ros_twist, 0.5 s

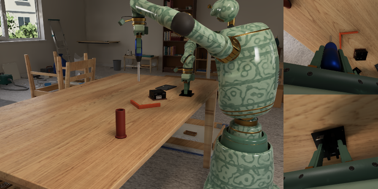R 375 -67 27, 0 -1 -100, 1 -100 1, 35. L 497 388 320, 0 1 -100, 50 -87 -1, 34. Base. Camera -71 1533 427, 42 -87 -25, -90 -43 0

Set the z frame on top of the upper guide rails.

right_twist: {linear: {x: 0.020, y: 0.020, z: 0.110}, angular: {x: 0.00, y: 0.00, z: 0.11}}
right_gripper: {position: 0.026}
left_twist: {linear: {x: 0.000, y: 0.000, z: 0.000}, angular: {x: 0.00, y: 0.00, z: 0.00}}
left_gripper: {position: 0.000}
cmd_vel: {linear: {x: 0.000, y: 0.000}, angular: {z: 0.000}}
